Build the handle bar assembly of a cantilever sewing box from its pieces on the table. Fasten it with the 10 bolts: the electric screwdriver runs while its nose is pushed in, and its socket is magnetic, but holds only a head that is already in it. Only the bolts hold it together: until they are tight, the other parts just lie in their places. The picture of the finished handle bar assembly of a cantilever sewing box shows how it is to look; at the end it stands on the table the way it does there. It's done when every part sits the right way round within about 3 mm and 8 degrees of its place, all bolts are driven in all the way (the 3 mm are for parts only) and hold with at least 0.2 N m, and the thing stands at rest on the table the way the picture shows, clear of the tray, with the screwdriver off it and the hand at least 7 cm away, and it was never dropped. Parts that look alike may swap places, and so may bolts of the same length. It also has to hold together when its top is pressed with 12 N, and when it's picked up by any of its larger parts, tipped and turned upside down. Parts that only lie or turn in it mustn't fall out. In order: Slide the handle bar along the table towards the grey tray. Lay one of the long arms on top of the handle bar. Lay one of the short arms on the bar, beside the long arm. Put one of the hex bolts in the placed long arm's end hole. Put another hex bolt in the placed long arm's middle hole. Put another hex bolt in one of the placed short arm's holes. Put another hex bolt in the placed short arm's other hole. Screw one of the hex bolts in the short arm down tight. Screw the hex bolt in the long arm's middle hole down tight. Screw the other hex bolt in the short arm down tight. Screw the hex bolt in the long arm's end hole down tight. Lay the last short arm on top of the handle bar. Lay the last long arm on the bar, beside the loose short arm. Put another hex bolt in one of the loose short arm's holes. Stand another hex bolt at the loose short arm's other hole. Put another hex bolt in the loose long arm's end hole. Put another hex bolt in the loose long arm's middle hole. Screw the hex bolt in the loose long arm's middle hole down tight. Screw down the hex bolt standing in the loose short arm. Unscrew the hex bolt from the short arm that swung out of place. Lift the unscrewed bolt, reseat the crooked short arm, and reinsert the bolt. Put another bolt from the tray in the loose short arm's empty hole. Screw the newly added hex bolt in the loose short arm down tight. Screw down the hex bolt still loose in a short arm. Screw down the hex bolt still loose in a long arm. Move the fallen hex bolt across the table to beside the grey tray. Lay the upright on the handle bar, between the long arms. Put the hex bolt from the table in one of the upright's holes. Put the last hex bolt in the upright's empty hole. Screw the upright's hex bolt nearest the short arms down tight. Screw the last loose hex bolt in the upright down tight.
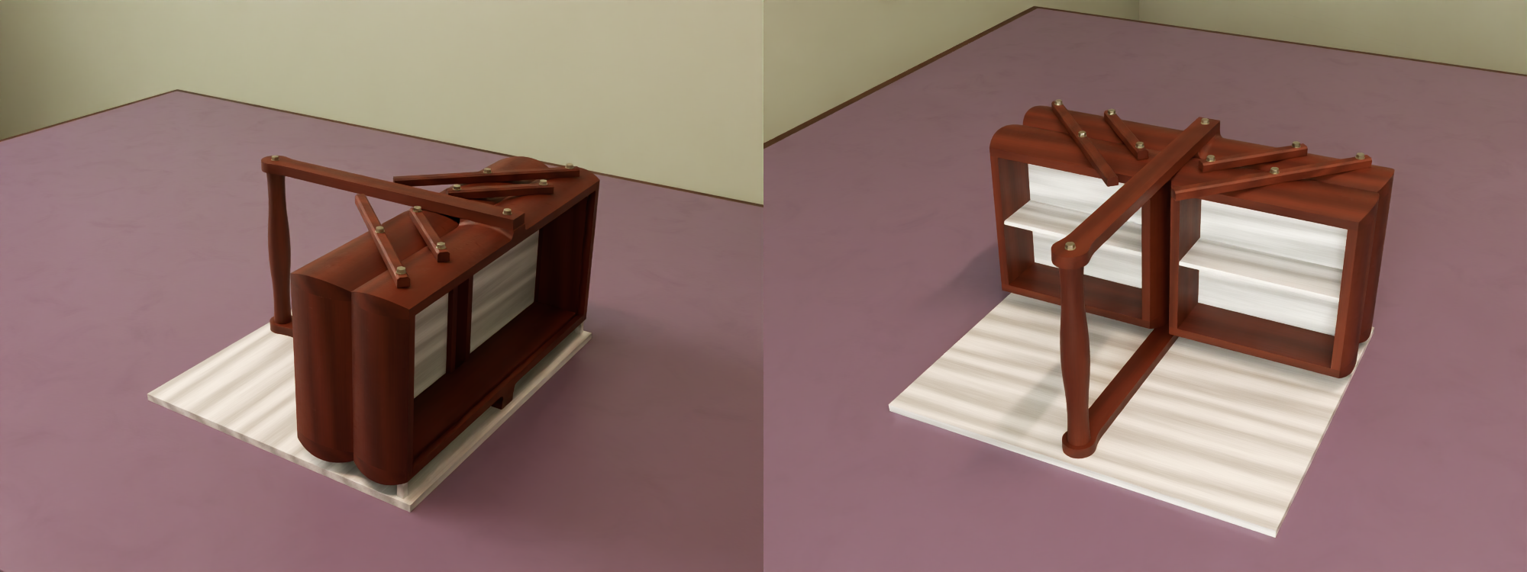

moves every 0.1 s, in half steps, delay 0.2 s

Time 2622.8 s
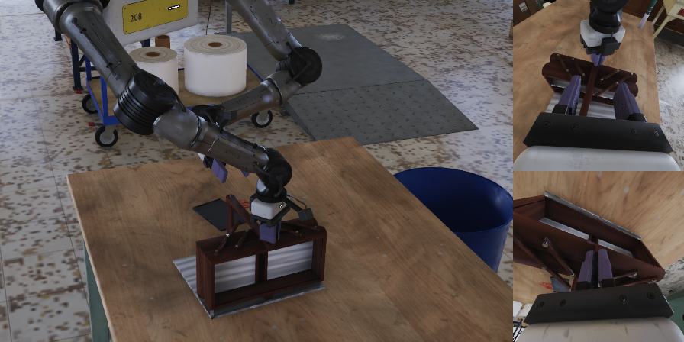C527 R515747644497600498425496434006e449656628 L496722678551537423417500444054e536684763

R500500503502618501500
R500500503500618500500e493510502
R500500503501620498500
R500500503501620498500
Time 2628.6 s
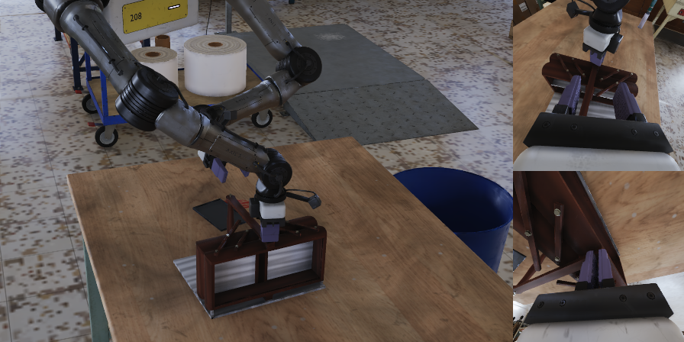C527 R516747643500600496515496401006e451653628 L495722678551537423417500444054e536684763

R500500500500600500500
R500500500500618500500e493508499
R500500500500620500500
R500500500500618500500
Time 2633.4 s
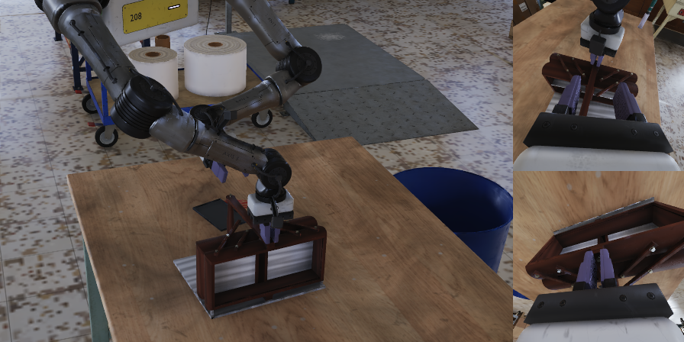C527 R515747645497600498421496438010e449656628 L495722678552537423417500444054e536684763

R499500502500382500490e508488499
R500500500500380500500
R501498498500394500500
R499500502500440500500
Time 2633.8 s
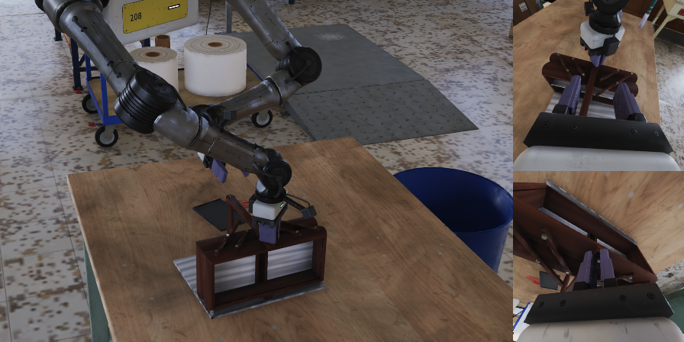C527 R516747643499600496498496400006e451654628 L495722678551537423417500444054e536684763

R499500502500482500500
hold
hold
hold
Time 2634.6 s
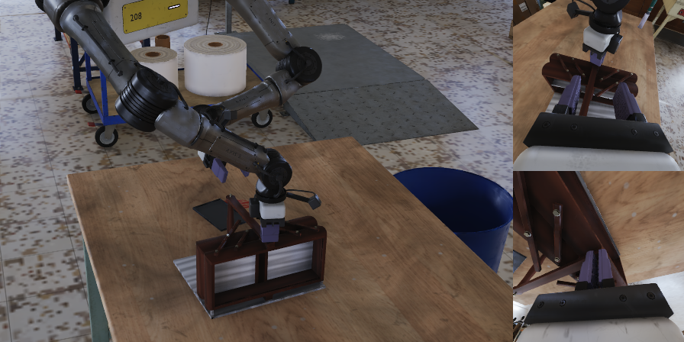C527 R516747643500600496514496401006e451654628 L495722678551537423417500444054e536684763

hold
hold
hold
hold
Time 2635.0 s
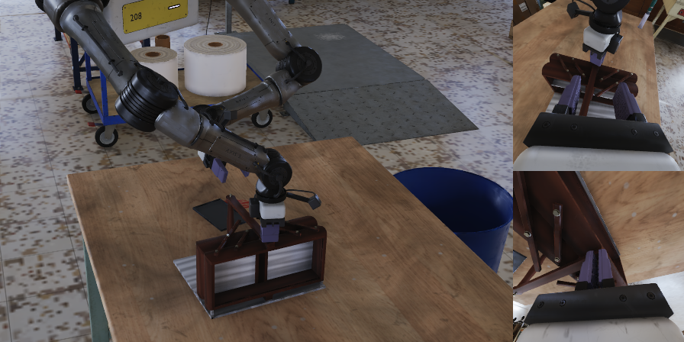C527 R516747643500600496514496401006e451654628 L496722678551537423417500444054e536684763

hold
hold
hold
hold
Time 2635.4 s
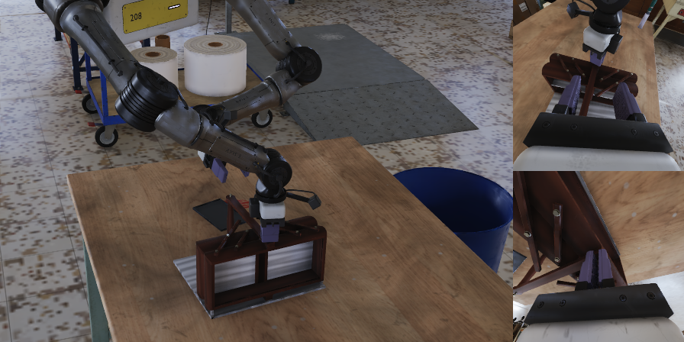C527 R516747643500600496514496401006e451654628 L496722678551537423417500444054e536684763

hold
hold
hold
hold
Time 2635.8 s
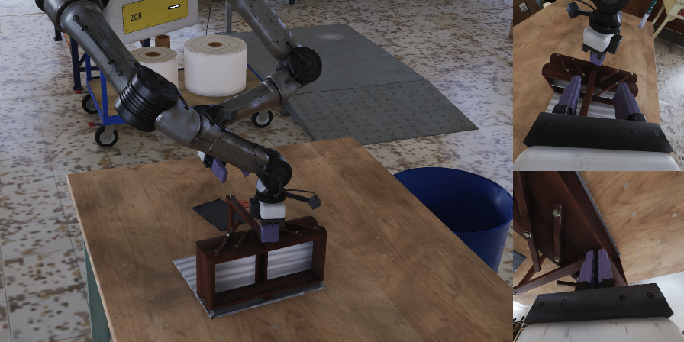C527 R516747643500600496514496401006e451654628 L496722678552537423417500444054e536684763

hold
hold
hold
hold
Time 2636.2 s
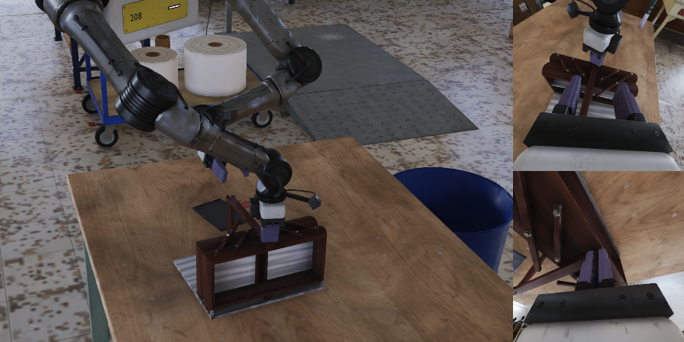C527 R516747643500600496514496401006e451654628 L496722678551537423417500444054e536684763

hold
hold
hold
hold
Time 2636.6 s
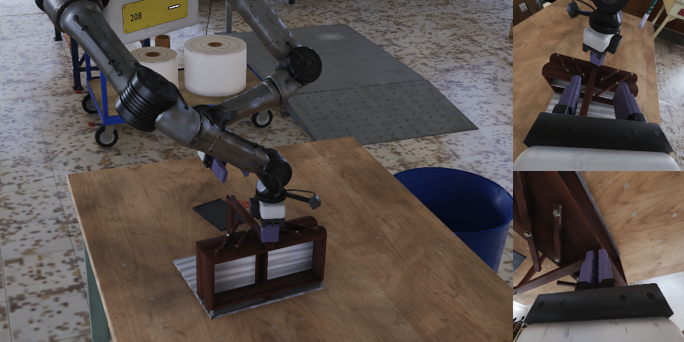C527 R516747643500600496514496401006e451654628 L496722678551537423417500444054e536684763

hold
hold
hold
hold
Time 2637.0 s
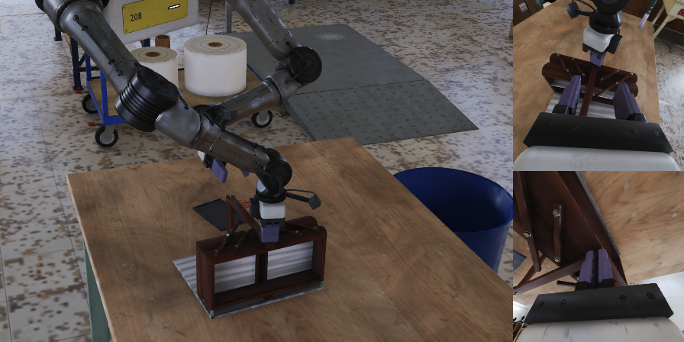C527 R516747643500600496514496401006e451654628 L496722678551537423417500444054e536684763

hold
hold
hold
hold
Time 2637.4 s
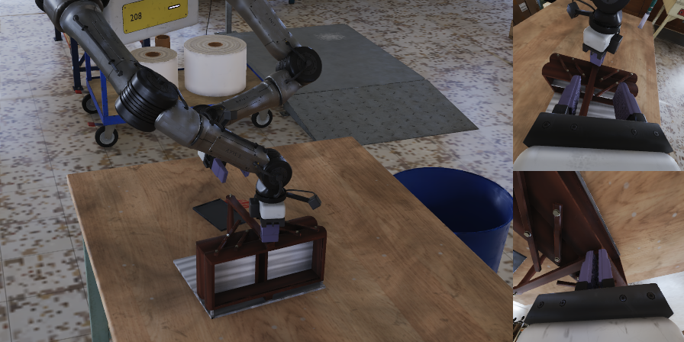C527 R516747643500600496514496401006e451654628 L496722678551537423417500444054e536684763

hold
hold
hold
hold
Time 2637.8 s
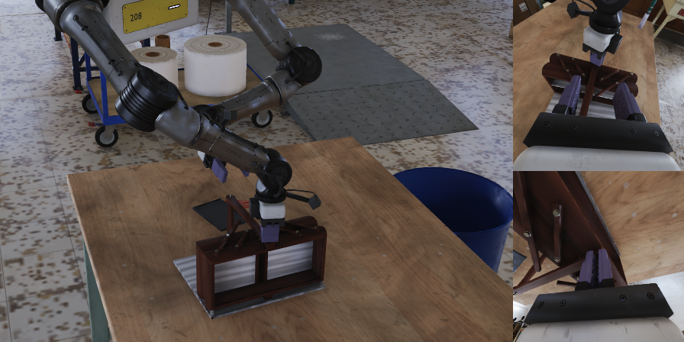C527 R516747643500600496514496401006e451654628 L496722678551537423417500444054e536684763

hold
hold
hold
hold
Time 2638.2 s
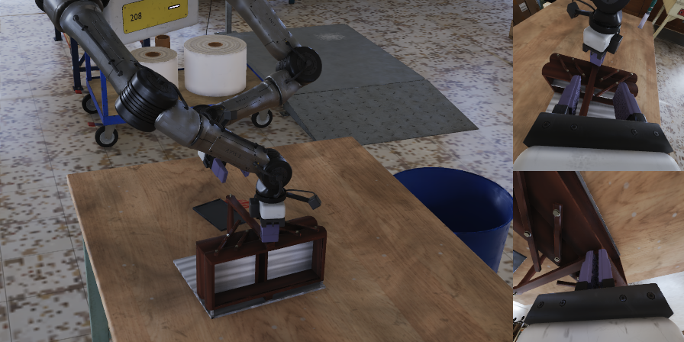C527 R516747643500600496514496401006e451654628 L496722678551537423417500444054e536684763

hold
hold
hold
hold
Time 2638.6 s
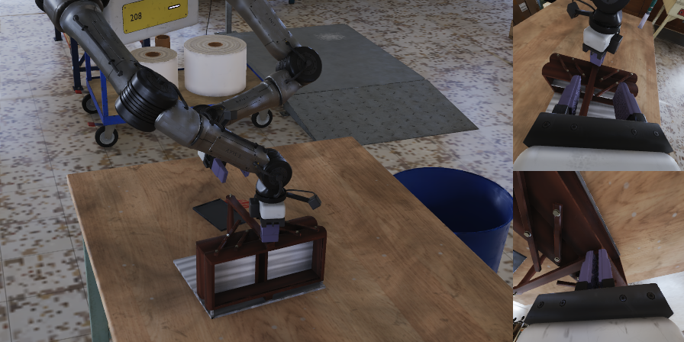C527 R516747643500600496514496401006e451654628 L496722678551537423417500444054e536684763

hold
hold
hold
hold
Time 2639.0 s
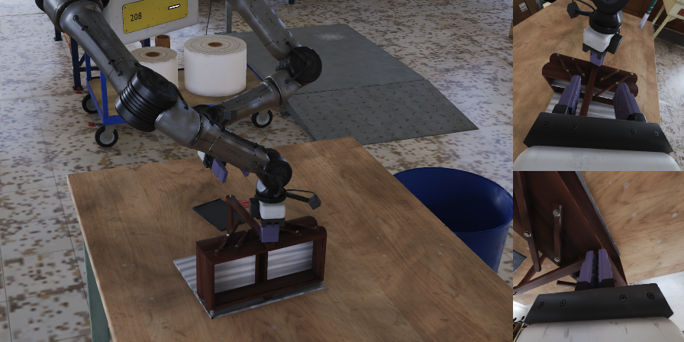C527 R516747643500600496514496401006e451654628 L496722678551537423417500444054e536684763

hold
R500500500500522500500
R500500500500568500500e498502499
R500500500500606500500
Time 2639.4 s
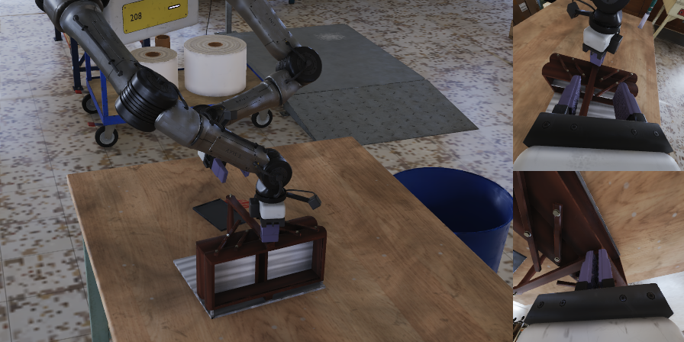C527 R516747643500600496508496400006e451654628 L495722678551537423417500444054e536684763

R502500501500618500500
R502500501500618500500e494508500
R502500501500618500500
R500500503500620500500
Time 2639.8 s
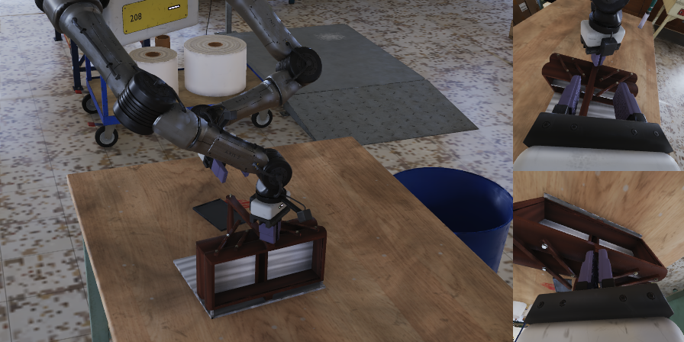C527 R515747644496600498424496436006e450656628 L495722678551537423417500444054e536684763

R500500503501620498500e492510501
R500500503501618498500
R500500503500618500500
R500500503500620500500
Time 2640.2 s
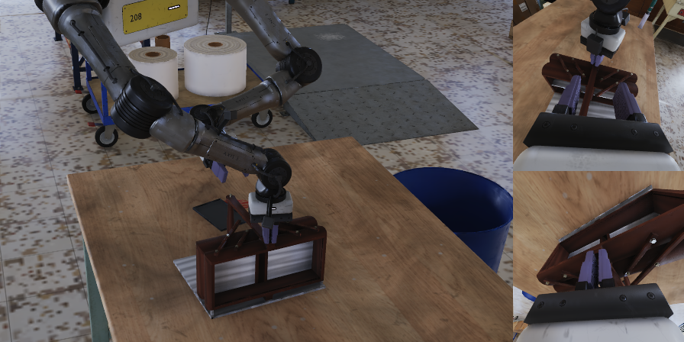C527 R515747646497600501402496519006e448658628 L495722678552537423417500444054e536684763

R502500501501620498500e492514503
R502500501501618498500
R502500501500620500500
R502500501500620500500e493516505
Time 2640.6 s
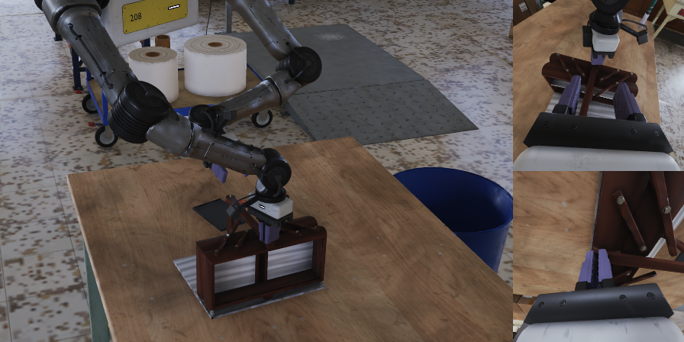C527 R516747647499600503444497583006e446661629 L495722678551537423417500444054e536684763

R502500501501618498500
R502500501501620498500
R502500501501620498500e492516506
R502500501500618500500
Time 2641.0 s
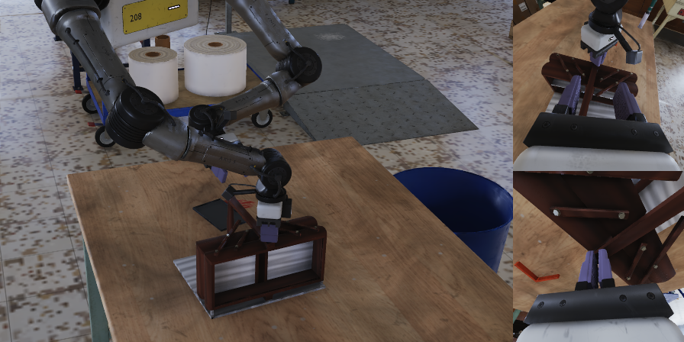C527 R518747646502600503541496591006e444665631 L495722678551538423417500444054e536684763

R502500501500618500500
R502500501500620500500
R502500501501620498500e491518508
R502500501498618499500
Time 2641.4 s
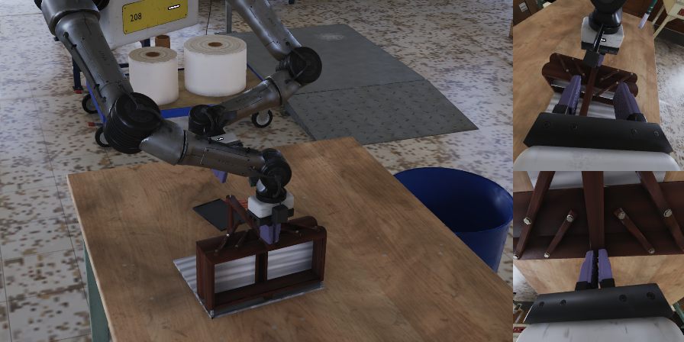C527 R518747644504600501597496525006e442670633 L495722678551538423417500444054e536684763

R502500501500618500500
R500498500500620500500e489520512
R500498500501620498500
R500500500500574500514
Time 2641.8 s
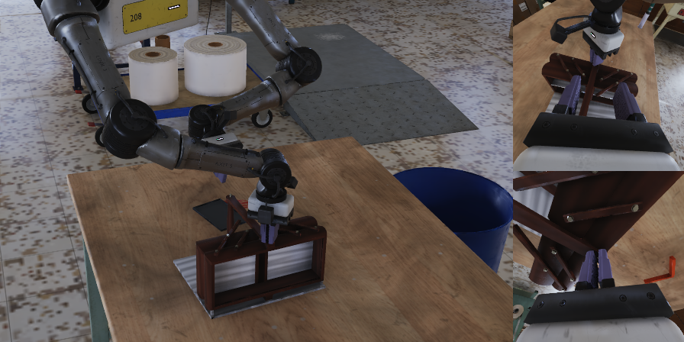C527 R518747643503600498586496449006e440674635 L495722678551538423417500444054e536684763

R500500500500480500504
R500500500500408500500e508480485
R500500500500384500500
R498500499500380500500
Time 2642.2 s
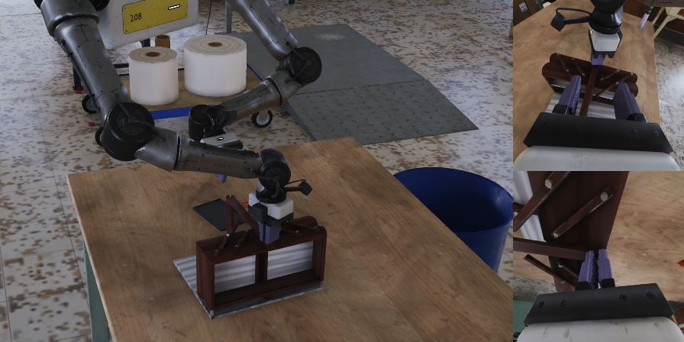C527 R518748643503600498586496450015e440674635 L495722678551537423417500444054e536684763

R500500500500380500500e509476487
R500500500500380500500
R501500498500380500500
R500500500502380501500e512478489
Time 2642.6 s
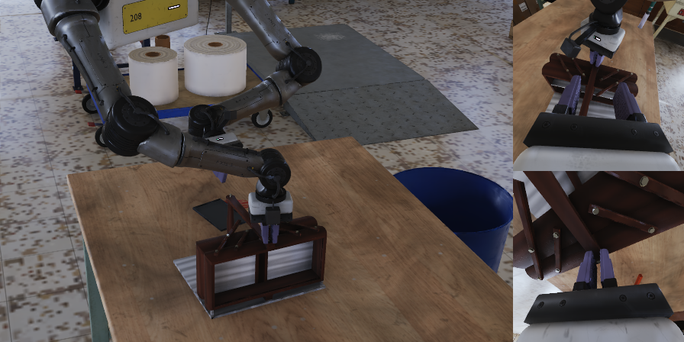C527 R519747645504600501588496547010e442669632 L496722678552537423417500444054e536684763

R500500500500382500500
R501498498500382500500
R500500500500380500500e511480494
R500500500500380500500
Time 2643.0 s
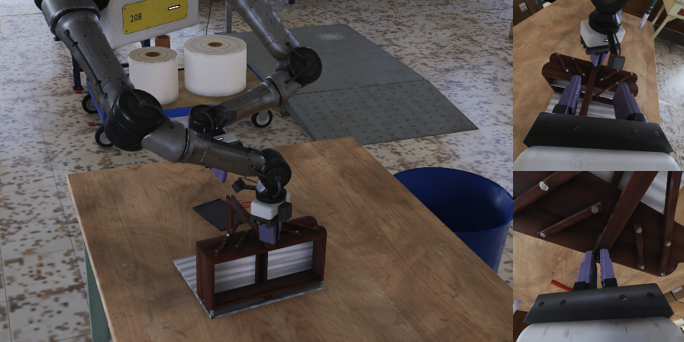C527 R518748646502600504519496598010e444665630 L495722678551537423417500444054e536684763

R500498500500380500500
R500500500500382500500
R500500500500382500500e513482498
R502500501500380500500
